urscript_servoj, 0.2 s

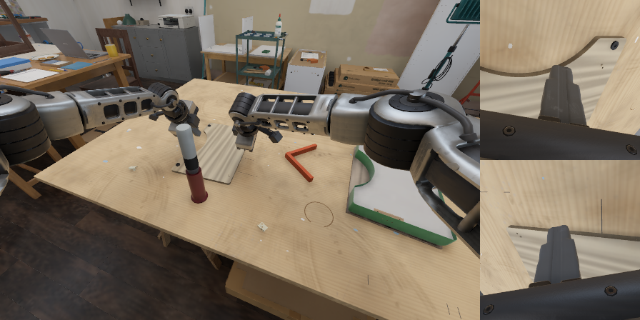R joints 90 -1 -107 56 -113 65 170, 630 3 55, 52 -9 -85, -82 20 -53, 0. L joints 88 30 -103 58 -90 46 106, 680 202 55, 50 -17 -85, 82 -21 53, 0. Torso joints 312. Base. Head 4 42. Camera 123 6 432, 74 5 -67, 7 -100 0
servoj([1.5635, -0.0174, -1.8602, 0.9726, -1.9714, 1.1362, 2.9635]) # right
rq_move(255) # right
servoj([1.5395, 0.5151, -1.8007, 1.0106, -1.5734, 0.7998, 1.8515]) # left
rq_move(255) # left
set_torso([0.312])
set_base([0.000, 0.000, 0.0000])
set_head([0.0692, 0.7322])

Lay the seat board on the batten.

servoj([1.5375, 0.5146, -1.8009, 1.0094, -1.5739, 0.7980, 1.8515]) # left
set_base([0.000, 0.000, -0.0003])
set_head([0.0669, 0.7327])
